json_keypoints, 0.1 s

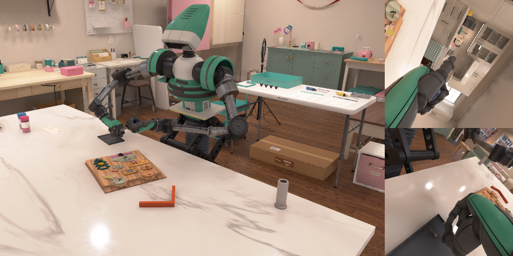R 386 -212 21, -5 15 -99, -27 95 16, 0, tips 18 39 106, 19 52 108, 6 44 66, -10 42 58, -22 41 53. L 554 111 272, 55 -39 74, -83 -14 54, 0, tips 65 -95 79, 22 -37 74, 5 -36 73, -11 -29 66, -28 -39 71. Base. Camera 1405 1267 713, -70 -63 -34, -68 74 2
{"right": {"points": [392.0, -230.3, 139.3, 389.2, -221.3, 19.3, 383.7, -202.3, 22.5], "thumb": [18.0, 38.9, 106.1], "index": [19.1, 51.6, 107.9], "middle": [6.5, 43.8, 65.9], "ring": [-9.6, 41.7, 58.0], "little": [-21.6, 41.1, 52.8]}, "left": {"points": [488.6, 157.5, 182.9, 546.0, 109.7, 277.4, 562.6, 112.5, 266.6], "thumb": [65.5, -95.1, 79.5], "index": [21.6, -36.7, 73.5], "middle": [4.6, -36.1, 73.4], "ring": [-11.5, -29.3, 65.8], "little": [-27.9, -38.6, 71.0]}, "base": [0.0, 0.0, 0.000]}

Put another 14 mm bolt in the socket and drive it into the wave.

{"right": {"points": [391.1, -229.7, 145.9, 388.1, -220.6, 25.9, 382.6, -201.7, 29.2], "thumb": [18.1, 41.9, 104.8], "index": [19.6, 49.0, 106.4], "middle": [6.5, 44.8, 64.9], "ring": [-10.5, 41.5, 58.4], "little": [-21.3, 41.2, 52.7]}, "left": {"points": [488.4, 157.2, 183.5, 546.0, 109.6, 277.9, 562.6, 112.4, 267.1], "thumb": [64.4, -95.2, 79.7], "index": [21.7, -38.1, 67.9], "middle": [4.7, -38.4, 66.7], "ring": [-11.8, -32.4, 60.0], "little": [-28.1, -39.5, 68.7]}}
